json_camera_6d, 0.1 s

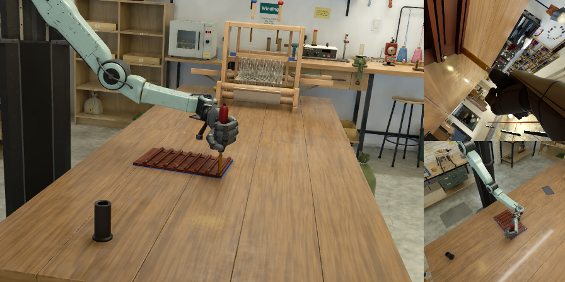R 4 0 1522, -38 31 -87, 91 27 -30, 0, tips 44 78 122, 27 50 78, 7 49 78, -13 43 74. Base. Camera 566, 7 -96 -28
{"arm": {"position": [0.004, 0.000, 1.522], "rotation": [-0.141, 0.912, 0.385, 0.914, 0.269, -0.302], "gripper": 0.000, "thumb": [0.044, 0.078, 0.122], "index": [0.027, 0.050, 0.078], "middle": [0.007, 0.049, 0.078], "ring": [-0.013, 0.043, 0.074]}, "base": [0.000, 0.000, 0.000]}

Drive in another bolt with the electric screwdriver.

{"arm": {"position": [0.003, 0.003, 1.523], "rotation": [-0.146, 0.915, 0.376, 0.913, 0.271, -0.304], "gripper": 0.000, "thumb": [0.041, 0.084, 0.118], "index": [0.028, 0.054, 0.067], "middle": [0.008, 0.051, 0.074], "ring": [-0.014, 0.050, 0.063]}, "base": [0.000, 0.000, 0.000]}
